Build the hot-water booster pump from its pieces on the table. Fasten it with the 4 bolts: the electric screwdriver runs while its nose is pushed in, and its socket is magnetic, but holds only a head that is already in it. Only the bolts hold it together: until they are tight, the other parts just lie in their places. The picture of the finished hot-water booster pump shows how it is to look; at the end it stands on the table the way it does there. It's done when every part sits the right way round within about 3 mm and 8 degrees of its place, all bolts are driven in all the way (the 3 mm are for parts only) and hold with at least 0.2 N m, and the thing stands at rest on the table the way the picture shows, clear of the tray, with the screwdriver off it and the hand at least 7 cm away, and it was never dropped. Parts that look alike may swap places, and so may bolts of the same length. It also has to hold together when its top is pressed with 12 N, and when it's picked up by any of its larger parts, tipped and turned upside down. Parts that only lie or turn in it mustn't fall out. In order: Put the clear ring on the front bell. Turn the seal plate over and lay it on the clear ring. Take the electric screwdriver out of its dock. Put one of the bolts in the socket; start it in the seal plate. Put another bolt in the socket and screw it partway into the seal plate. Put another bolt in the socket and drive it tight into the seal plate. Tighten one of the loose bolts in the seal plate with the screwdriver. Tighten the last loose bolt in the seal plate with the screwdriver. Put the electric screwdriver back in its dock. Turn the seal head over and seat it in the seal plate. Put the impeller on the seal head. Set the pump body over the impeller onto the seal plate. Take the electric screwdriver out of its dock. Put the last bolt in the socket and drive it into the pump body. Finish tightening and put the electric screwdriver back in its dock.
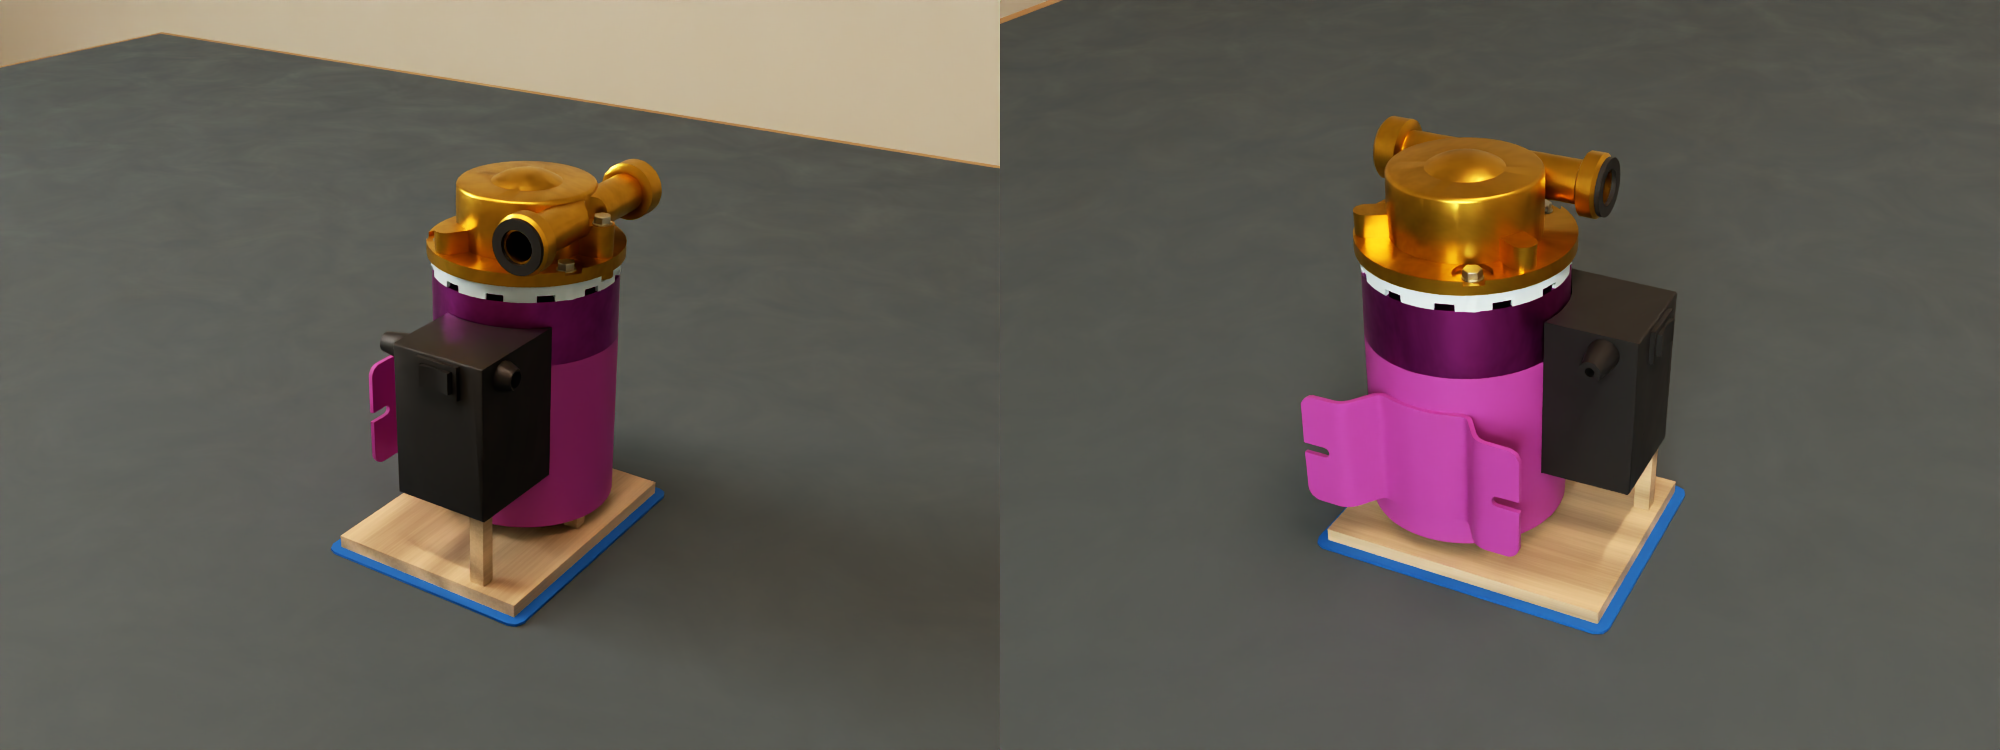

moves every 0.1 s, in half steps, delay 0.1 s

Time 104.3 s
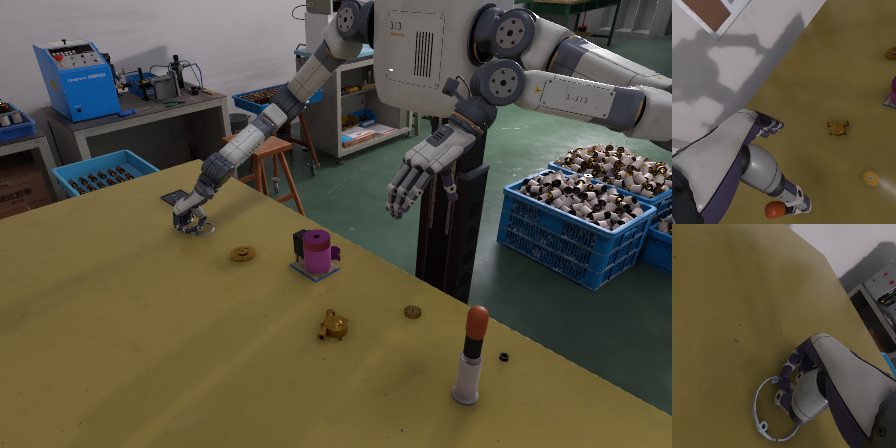C530 R386680548499600500401499489000t517539606i519551608m506545562r489543556l478542551e459602612 L533596431500600500595500532096t515512623i521394624m504394625r487393622l472396602e637562434

R504500507
R501492504
R498484499
R498480499
R500478500
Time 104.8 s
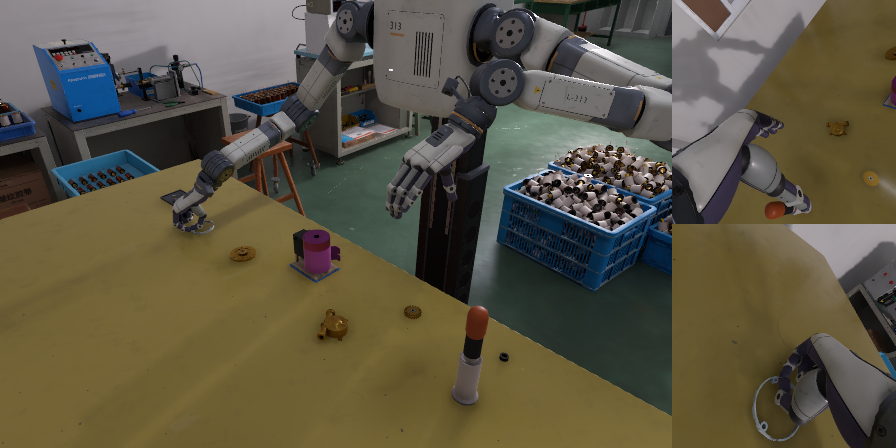C530 R386678549500600500401500490000t517539606i519551608m506545562r490543556l478542551e467609609 L533596432500600500595500532096t515512623i521394624m504394625r487393622l472396602e637562434

R502476499
R500476500
R500484500
R498492501
hold
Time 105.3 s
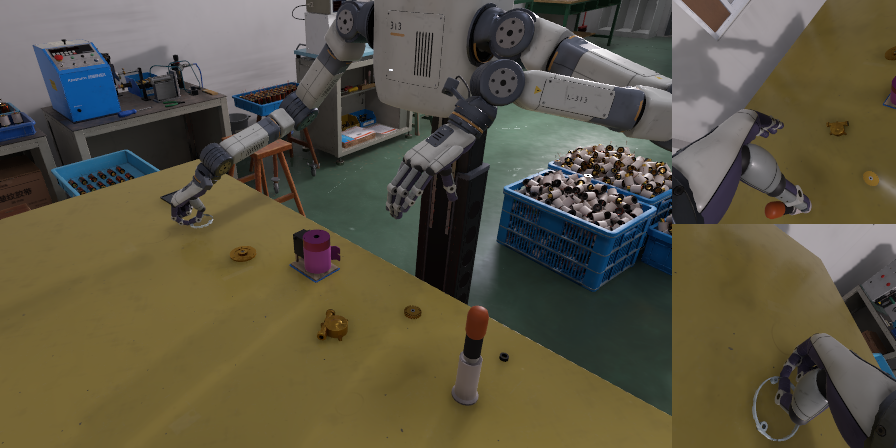C530 R386673549500600500401500489000t517539606i519551608m506545562r490543556l478542551e467608611 L533596431500600500595500532096t515512623i521394624m504394625r487393622l472396602e637562434

hold
hold
hold
hold
Rt505522485i505481483
hold
hold
Ri505480483
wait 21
R502496499500498500500
R508478498500494500500
R513454494500490500500
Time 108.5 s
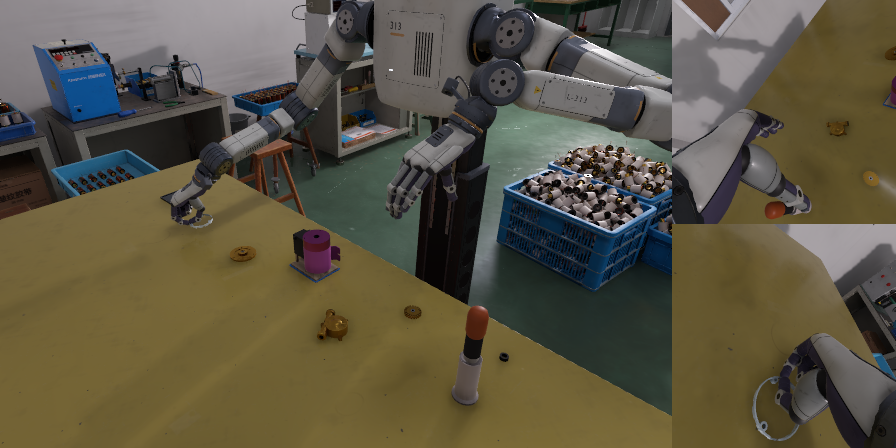C530 R386672548500600500401500489000t517540606i519552608m506545562r490543556l478542551e466607612 L533596431500600500595500532096t515512623i521394624m504394625r487393622l472396602e637562434

R517428493500484500500
R521410492499480498500
R523400492499476498500
R524400489499474498500i505480482
R527406486500468500500
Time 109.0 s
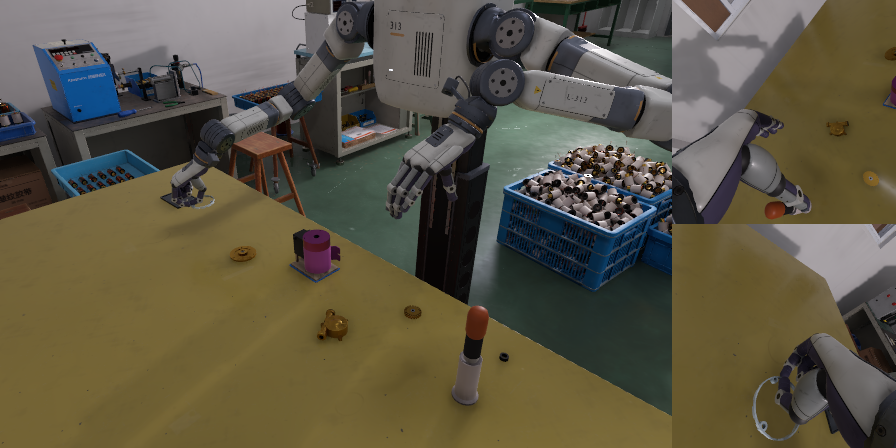C530 R391652547499600500404499473000t517540606i519552608m506545562r490543556l478542551e463599622 L533596432500600500595500532096t515512623i521394624m504394625r487393622l472396602e638562434

R533420485500464500500e476444540
R535442484499460498500
R535464484499460498500
R536484486499460498500
R536494486500460500500t505521485
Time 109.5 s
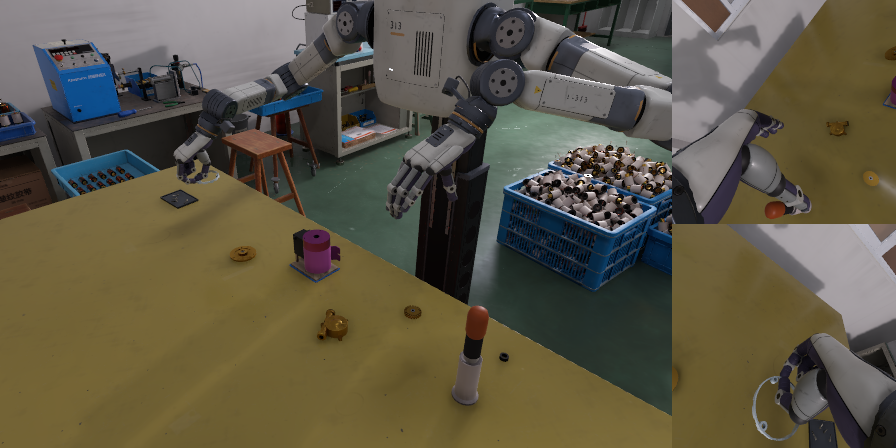C530 R400636543499600500418500443000t517540606i519552608m506545562r490543556l478542551e458587631 L533596431500600500595500532096t515512623i521394624m504394625r487393622l472396602e638562434

R537496486500460500500
R539498483499460498500
R541502484499460498500
R541504483500460500500
R541504484500460500500
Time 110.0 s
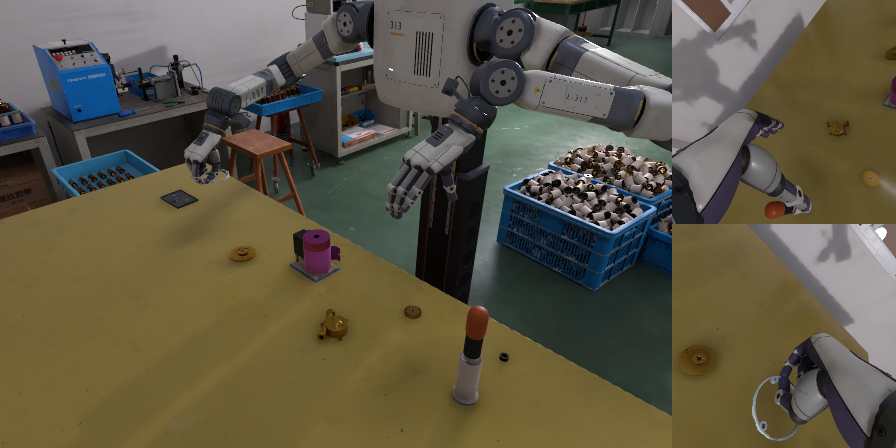C530 R409636539499600501440500420000t517540606i519551608m506545562r490543556l478542551e457582634 L533596431500600500595500532096t515512623i521394624m504394625r487393622l472396602e638562434

R541502483499460498500
R539500483499460498500
R535498484500460500500
R535498484500460500500
R536500482499460498500
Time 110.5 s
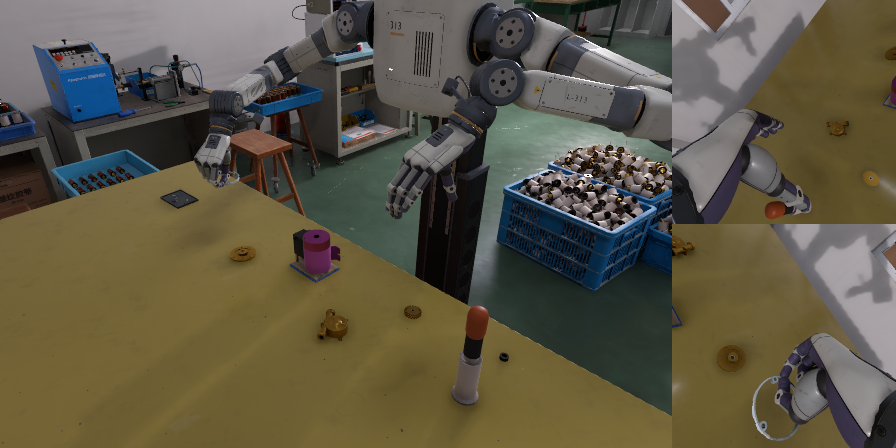C530 R419636535499600501471501404000t517540606i519551608m506545562r490543556l478542551e455579634 L533596431500600500595500532096t515512623i521394624m504394625r487393622l472396602e638562434

R538500481499460498500
R538500481499460498500
R539498483500460500500
R539500483500462500500
R537500484499462498500
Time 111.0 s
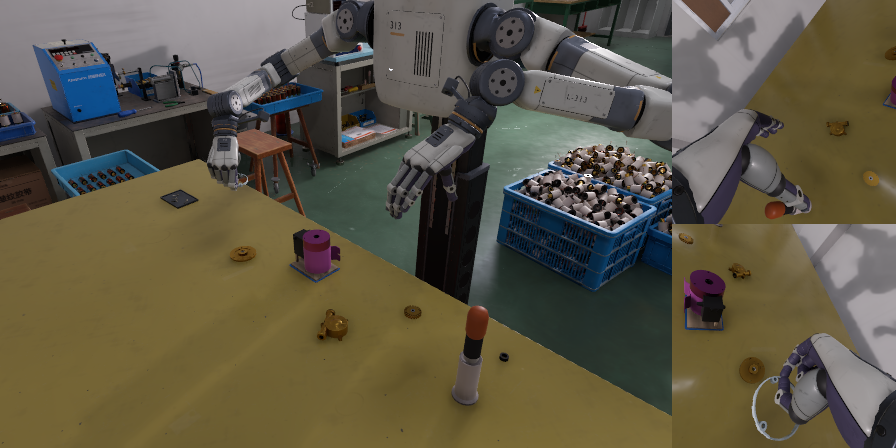C530 R429636530499600501510501401000t517540606i519551608m506545562r490543556l478542551e452581629 L533596431500600500595500532096t515512623i521394624m504394625r487393622l472396602e638562434

R535500482499460498500
R535500482499460498500
R536500482499460498500
R537500484499460498500
R537498484501460498500
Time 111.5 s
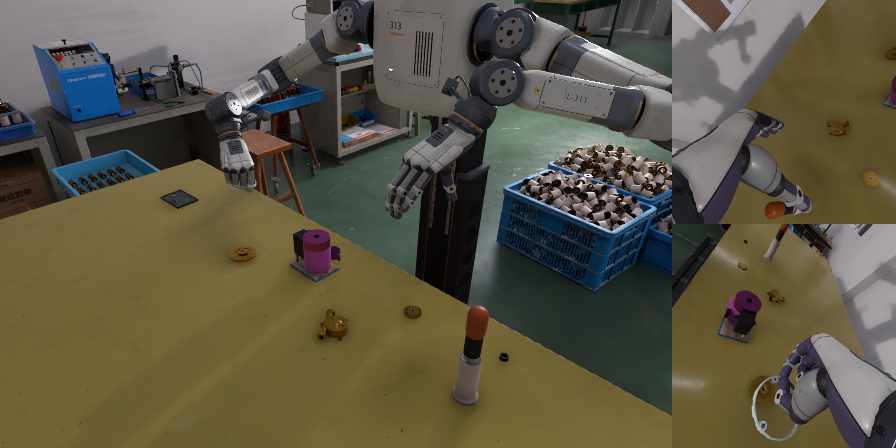C530 R439636525500600500544500410000t517540606i519551608m506545562r490543556l478542551e450586622 L533596431500600500595500532096t515512623i521394624m504394625r487393622l472396602e638562434

R537498486501462498500
R539498483499460498500
R539500483499460498500
R538502481501460498500
R541502483501462498500
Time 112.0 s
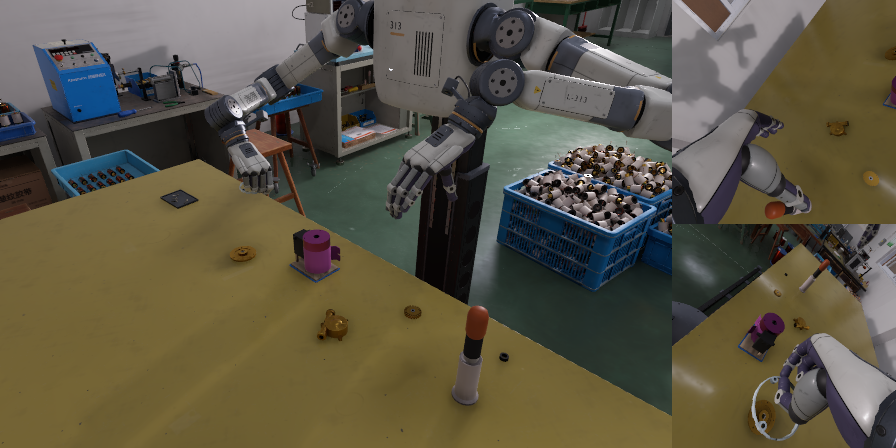C530 R448636521501600501572500431000t517540606i519551608m506545562r490543556l478542551e448590612 L533596431500600500595500532096t515512623i521394624m504394625r487393622l472396602e637562434

R541502483501462498500
R539500483499460498500t505521485
R537500484499460498500
R539500483501460498500
R541500483501462498500
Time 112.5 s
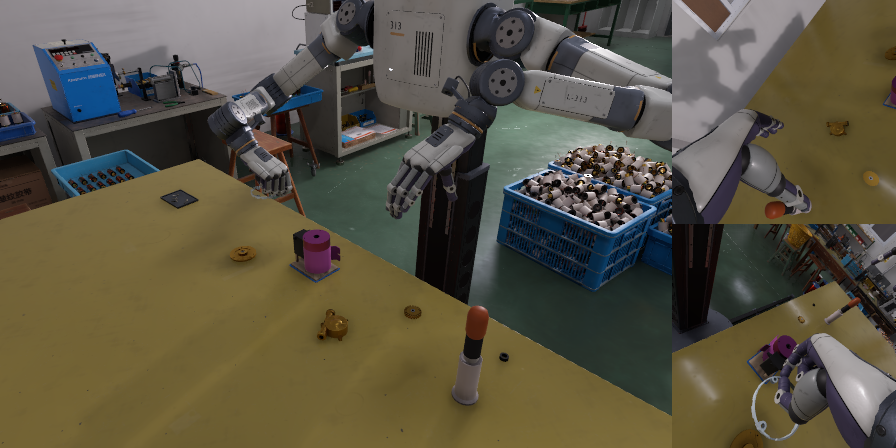C530 R458636517502600502592499460000t517540606i519551608m506545562r490543556l478542551e447594600 L533596431500600500595500532096t515512623i521394624m504394625r487393622l472396602e637562434

R541498483501460498500
R539500485501460498500
R539500485501460498500
R537500486499462498500
R537500484499460498500
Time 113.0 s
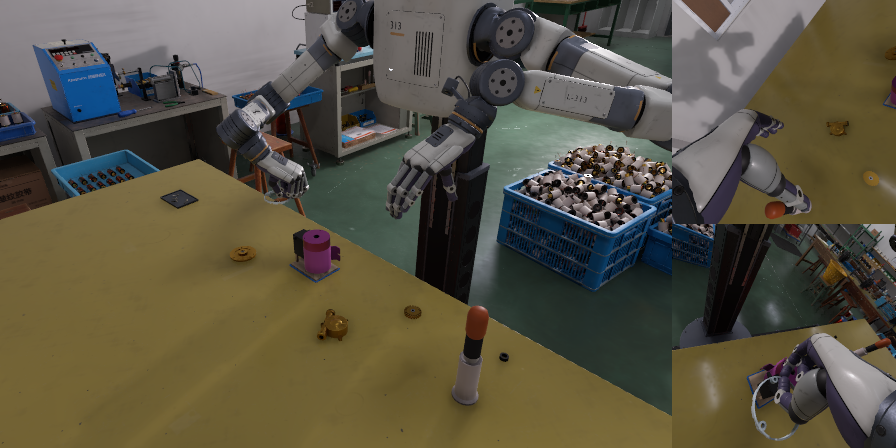C530 R469636512503600504600497494000t517540606i519551608m506545562r490543556l478542551e447597587 L533596431500600500595500532096t515512623i521394624m504394625r487393622l472396602e637562434

R539502483501460496500e496496447
R538504481501460498500e491488446
R536510482499462498500e491482444
R536518482499462498500e495484443
R536524482501462498500e497484443
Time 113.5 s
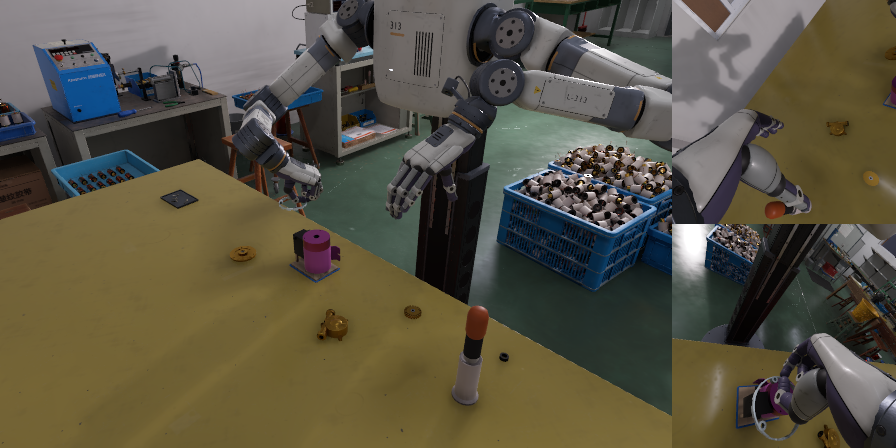C530 R478638508504600505596495529000t517540606i519551608m506545562r490543556l478542551e446594573 L533596431500600500595500532096t515512623i521394624m504394625r487393622l472396602e637562434

R535532484501464498500e502488446
R530536488499468498500
R526536491499474498500
R521532492499478498500
R515524494499484498500
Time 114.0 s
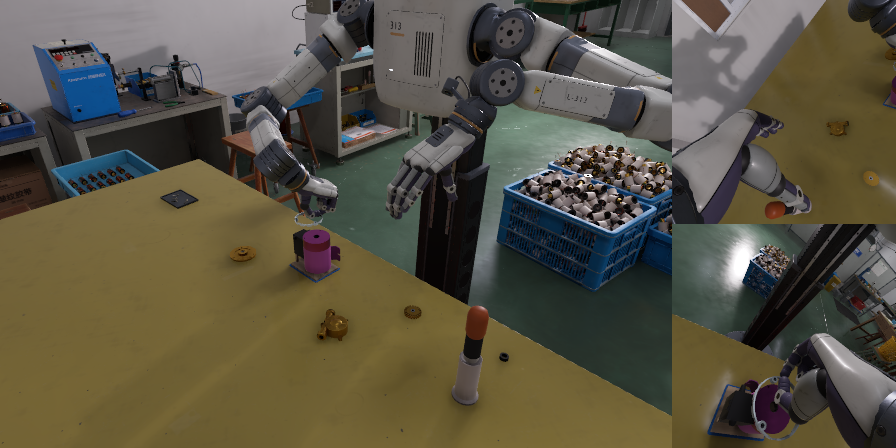C530 R486645505504600506585493553000t517540606i519551608m506545562r490543556l478542551e448593563 L533596431500600500595500532096t515512623i521394624m504394625r487393622l472396602e637562434

R511516495500488500500
R505508496
hold
hold
hold
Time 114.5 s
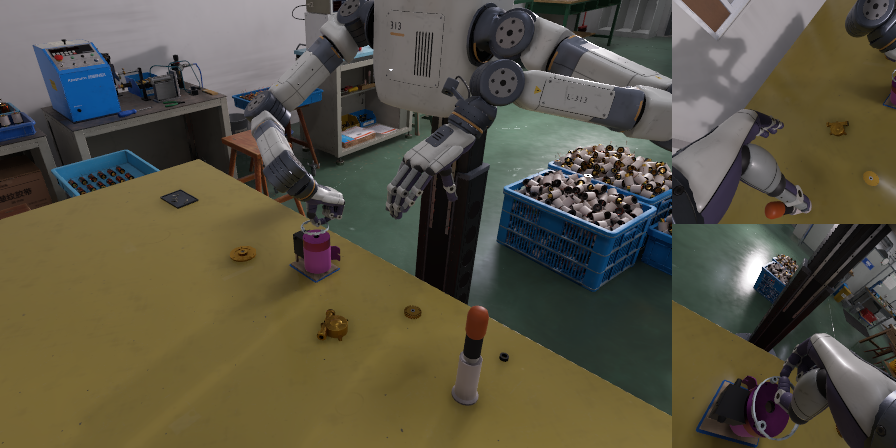C530 R488649504504600507580493560000t517540606i519551608m506545562r490543556l478542551e450595559 L533596431500600500595500532096t515512623i521394624m504394625r487393622l472396602e638562434

R500500500
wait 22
Ri505480481
hold
hold
R500504500
R502514501501496502500
R504522501503496503500
R504522501503496503500
R502516499
R502510499t505521486
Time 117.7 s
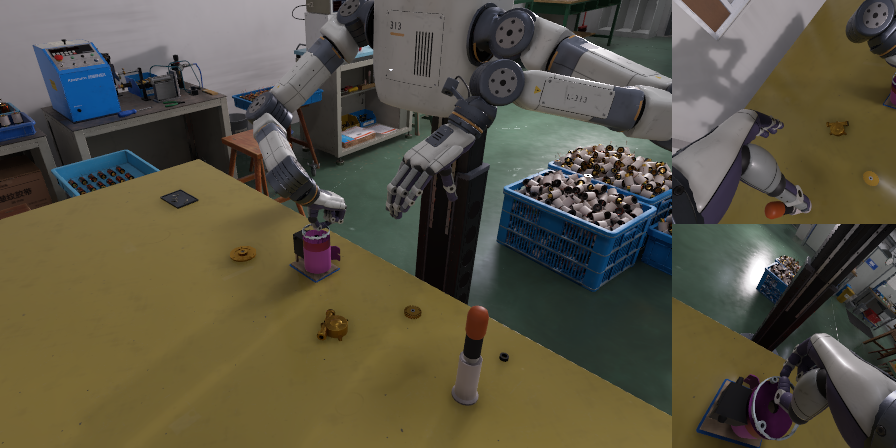C530 R488652504502600509579493562000t517540606i519551608m506545562r490543556l478542551e451596558 L533596431500600500595500532096t515512623i521394624m504394625r487393622l472396602e638562434

R502506499
hold
hold
hold
hold
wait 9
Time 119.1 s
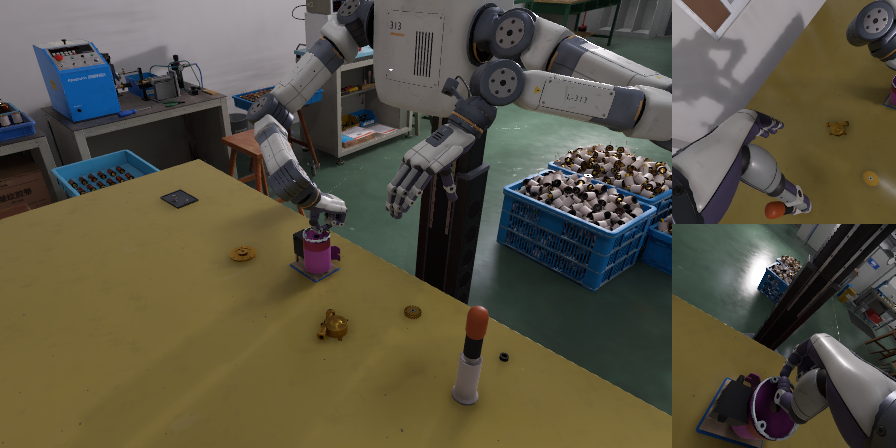C530 R489654504502600509578493562000t517540606i519551608m506545562r490543556l478542551e452596558 L533596431500600500595500532096t515512623i521394624m504394625r487393622l472396602e638562434

hold
R498498499
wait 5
R500502500
R500504500
R500504500
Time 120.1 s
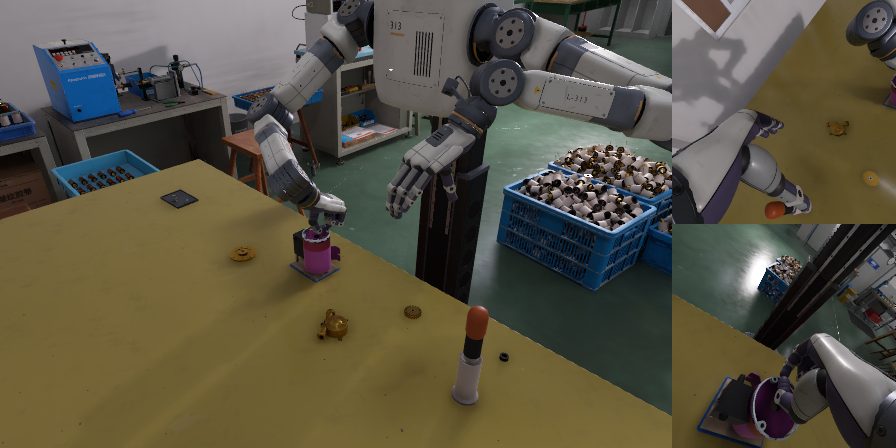C530 R488654503502600508578493562000t517540606i519551608m506545562r490543556l478542551e452596558 L533596431500600500595500532096t515512623i521394624m504394625r487393622l472396602e638562434

hold
R499502498
hold
R500500500
hold
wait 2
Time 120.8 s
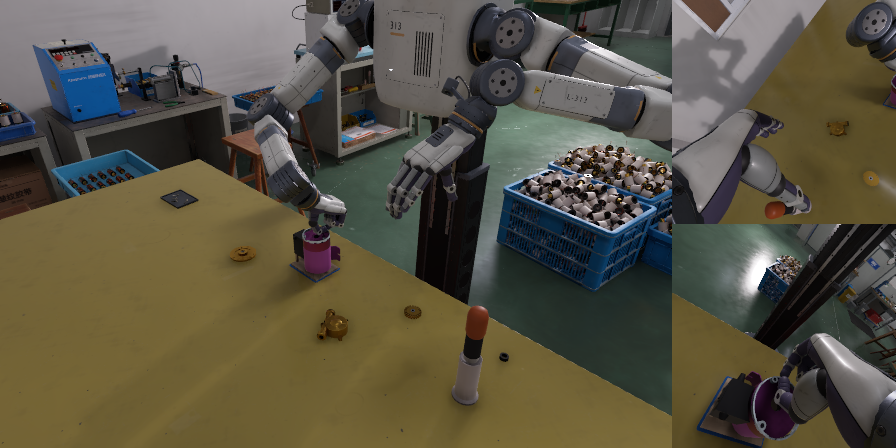C530 R488654503502600508578493562000t517540606i519551608m506545562r490543556l478542551e452596558 L533596431500600500595500532096t515512623i521394624m504394625r487393622l472396602e638562434

R501502502
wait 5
Rt505519487i505481483
Rt503509495i502490493
Rt500499500i500501500
Rt500497500i500503500
Rt500495500i500505500
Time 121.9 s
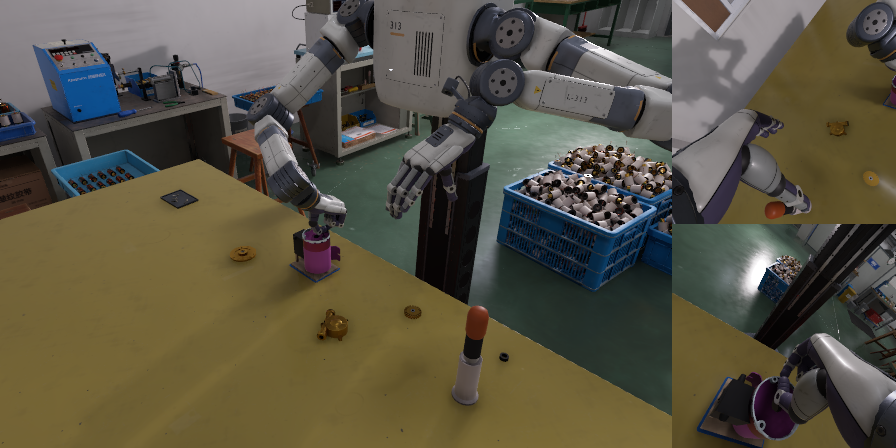C530 R488655504502600509578493562000t517539606i519552608m506545562r490543556l478542551e452596558 L533596431500600500595500532096t515512623i521394624m504394625r487393622l472396602e638562434

Rt500491501i499511500m500499504r500499502l500499501
Rt500495500i499508500m500498507r500498506l500500504
Ri499505500m500499508r500499504l500499504
Rm500500506r500499506l500499505
Rm500500505r500499505l500499504
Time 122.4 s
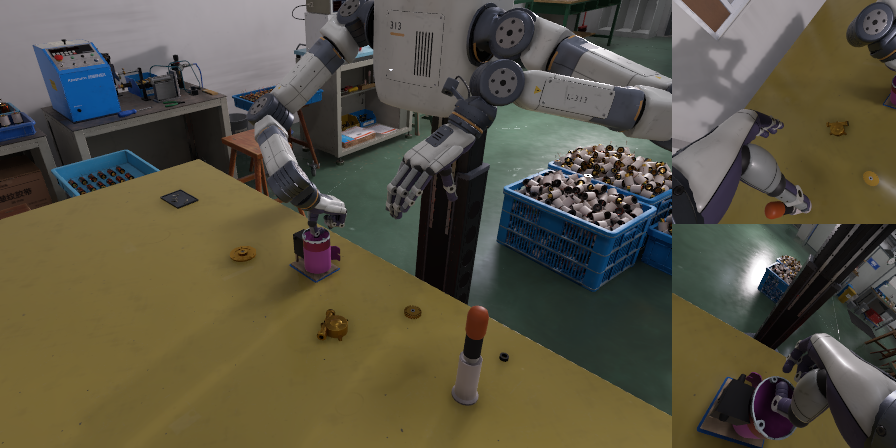C530 R488655504502600508578493562006t517532606i518562608m507543570r490542561l478541554e452596558 L533596431500600500595500532096t515512623i521394624m504394625r487393622l472396602e638562434

Rl501499504
hold
Rr500500501
Rl500500501
R502498499
R500492500
R500484500
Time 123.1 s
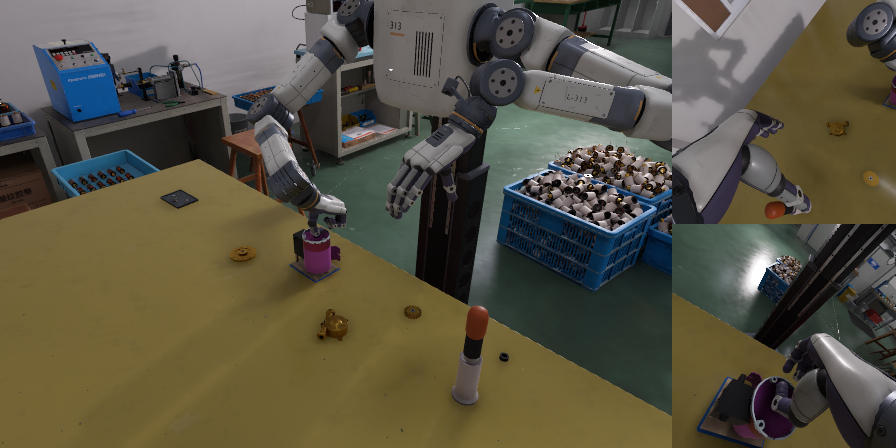C530 R489654504502600509578493562005t517532606i518562608m507543574r490540566l479539559e452596558 L533596431500600500595500532096t515512623i521394624m504394625r487393622l472396602e638562434

R500476500e482478497
R502468499e475468492
R502462501
R503460503
R502460501
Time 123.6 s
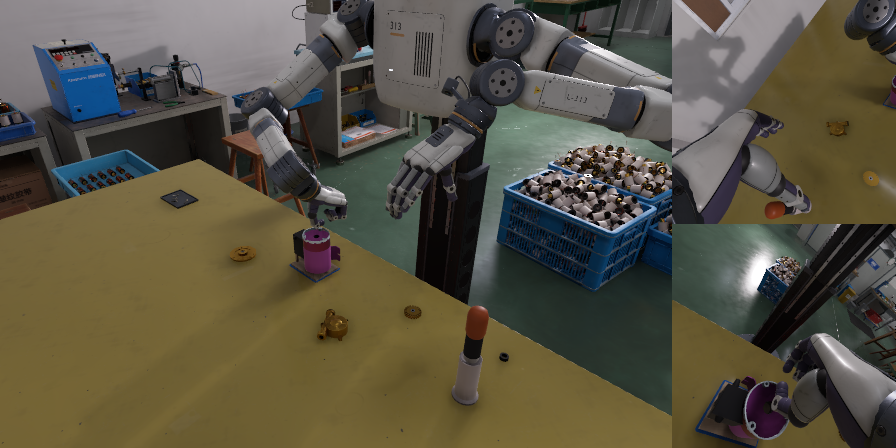C530 R489648504502600508578494562005t517532606i518562608m507543574r490540566l479539560e448592557 L533596431500600500595500532096t515512623i521394624m504394625r487393622l472396602e637563434

R501464498e486474494
R501474498
R499484498e486476494
R500492500
hold
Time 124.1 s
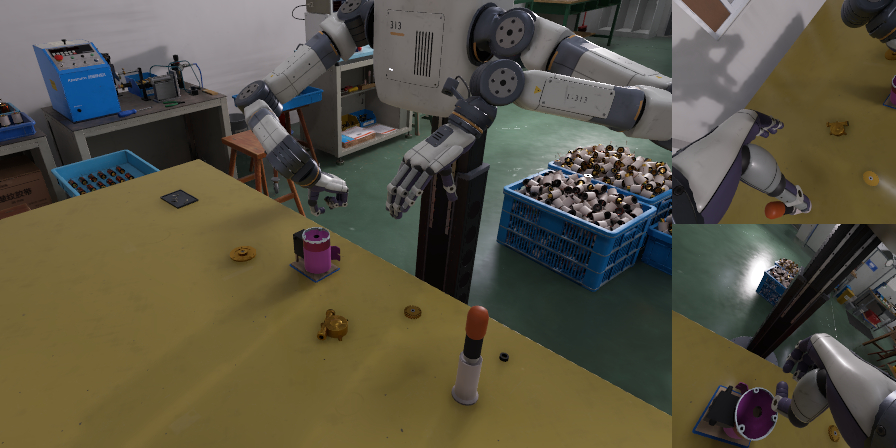C530 R489640504502600508578494562005t517532606i518562608m507543574r490540566l479539560e444586556 L533596431500600500595500532096t515512623i521394624m504394625r487393622l472396602e637563434

hold
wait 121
Ri500500501
Rt501496506i499506508m499500507
Rt500483516i498521516m499506525
Rt500467517i502535515m498530545
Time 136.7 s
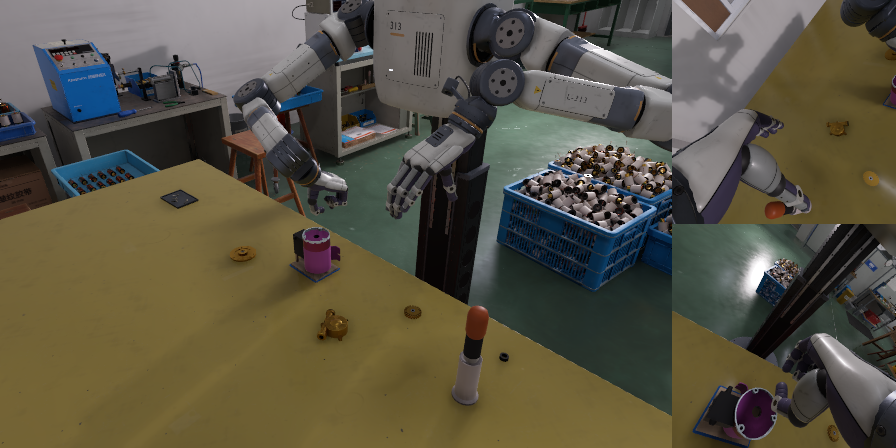C530 R489640504502600508578493562014t518527613i517570617m507543583r490540566l479539560e445586556 L533596431500600500595500532096t515512623i521394624m504394625r487393622l472396602e637563434

Rt498463511i504535508m498552543
Rt499473502i505520501m499550526
Rt498487499i505508499m503537507
Rt499494498i503504499m503518500
Rt499497499
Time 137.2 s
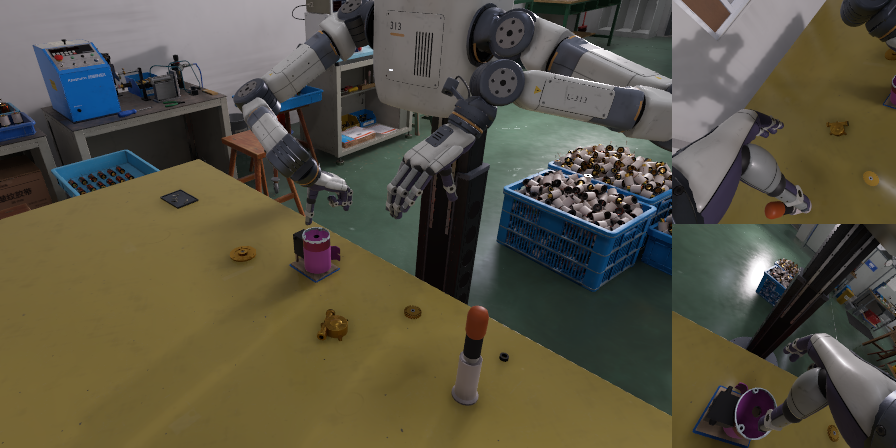C530 R489640504502600508578493562096t516489623i523604625m505603626r490540566l479539560e445586556 L533596431500600500595500532096t515512623i521394624m504394625r487393622l472396602e637563434

hold
Rm500501500 Lt502491502i501499500m500506500r500501500
Lt508473504i503498499m500532496r500521502l500506503
Lt515439495i506497498m501562468r501555487l503536507
Lt514427478i506496498m501557446r502566456l506564487
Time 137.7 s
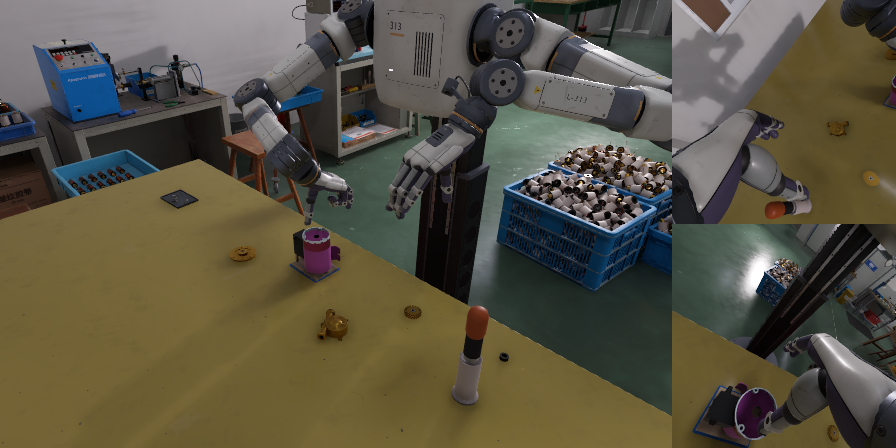C530 R489640504502600508578493562096t515488623i523606624m506606625r490540566l479539560e445586556 L533596431500600500595500532059t523485627i524395625m504428619r487417622l472406607e637563434

Lt509443475m501531446r503547441l506560456
Lt504466475i503495497m500507472r501517454l501531448
Lt502487488m500501492l501504465
Lt501492492m500500495r500499495l501497487
Lt500496495r501500498
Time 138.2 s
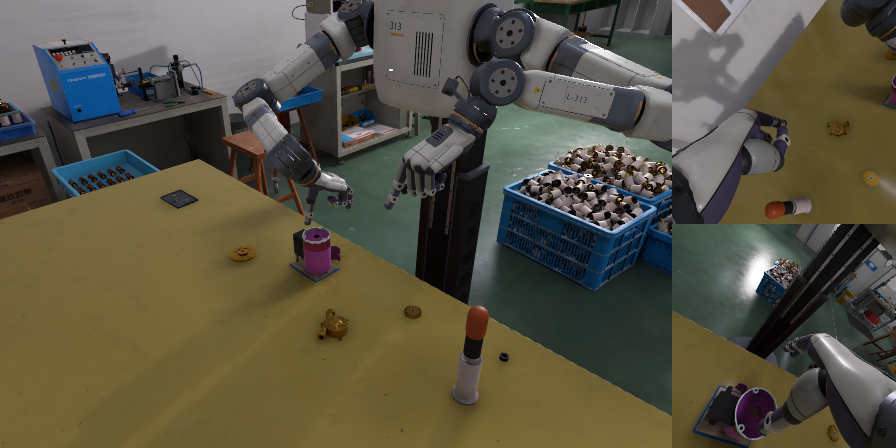C530 R489640504502600508578493562096t515488623i523606624m506606625r490540566l479539560e445586556 L533596431500600500595500532000t533424598i528395624m505460567r490464563l478463556e637563434

Lt500497497r501500498
Lt500499498m500500499r500500498l500499499 B500495500
Lr500498497 B500485499
B500471499
B499459499
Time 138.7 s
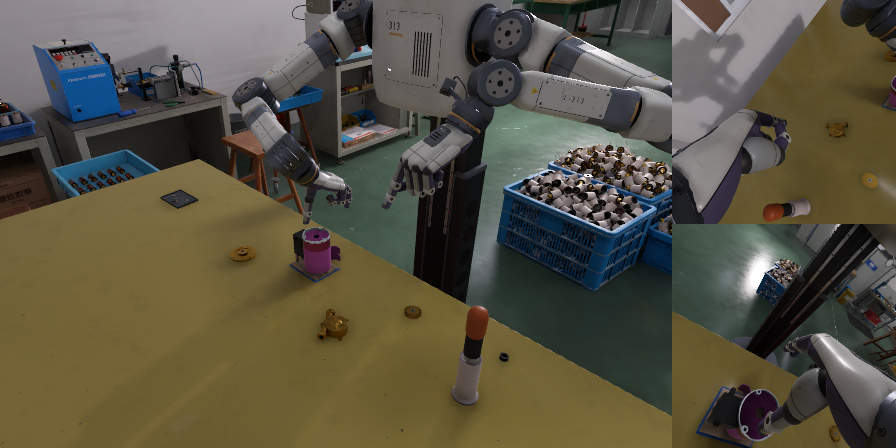C530 R487640505501600509578493562096t515488623i523606624m506606625r490540566l479539560e443586558 L531596433499600500595501532000t532422595i528394624m505460564r490463560l478462554e636563436

B498449498
B499442498
B499436498
B499432498
B499431497
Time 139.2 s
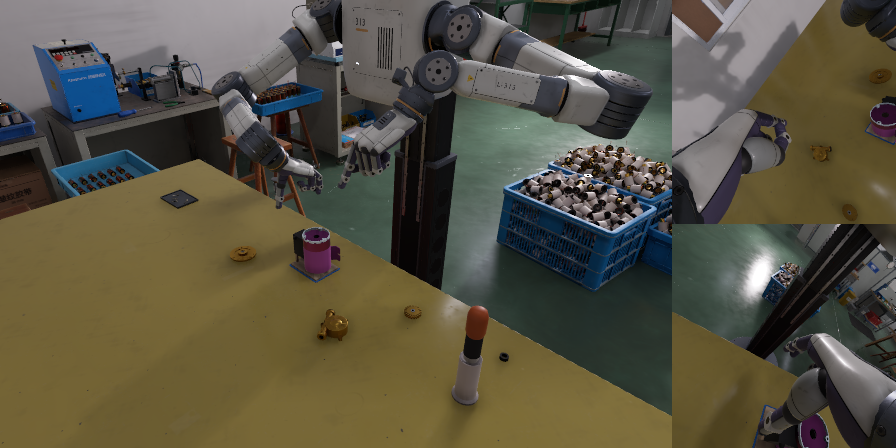C530 R467640528502600509579493561096t515488623i523606624m506606625r490540566l479539560e425586578 L510596455500600500595500531000t532422595i528394624m505460564r491462559l478462554e617562455

B499433497
B499437498
R502500499 B500442498
B500449498
B499459498
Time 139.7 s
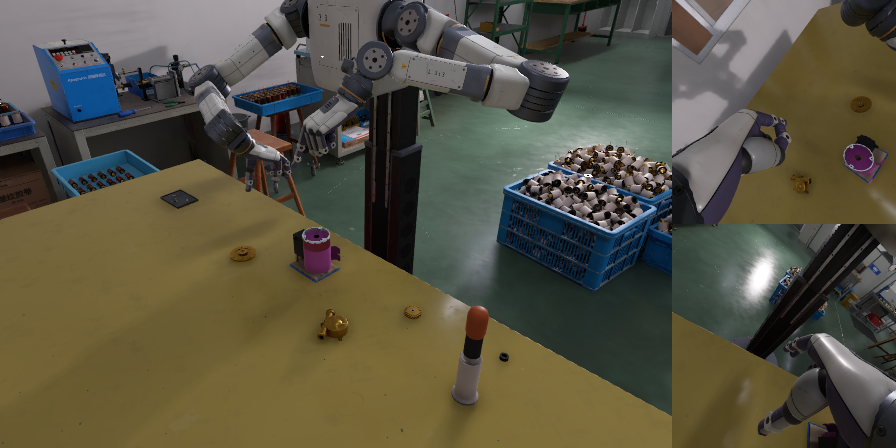C530 R443640555502600508579493560096t515488623i523606624m506606625r490540566l479539560e399586608 L485596482500600500595500530000t532422595i528394624m505460564r491462559l478462554e590563482

B499471499
B500484500
hold
hold
hold
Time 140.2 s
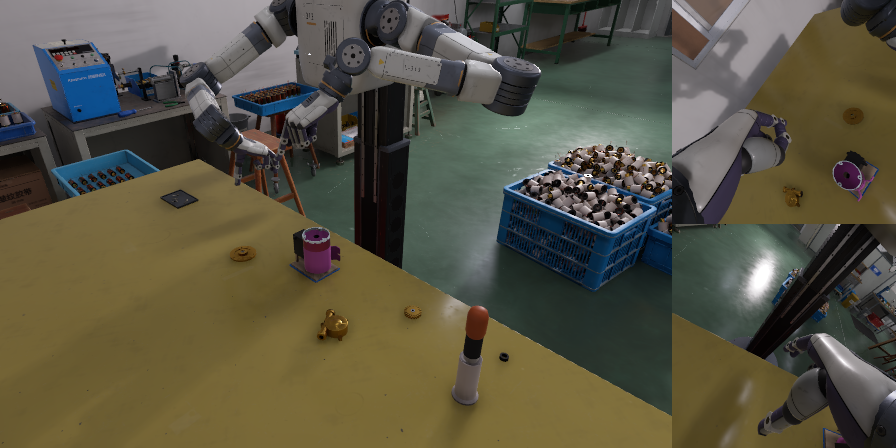C530 R437640561502600508579493560096t515488623i523606624m506606625r490540566l479539560e394586614 L480596488500600500595500530000t532422594i528394624m505460564r491462559l478462554e584563488

hold
hold
hold
hold
hold
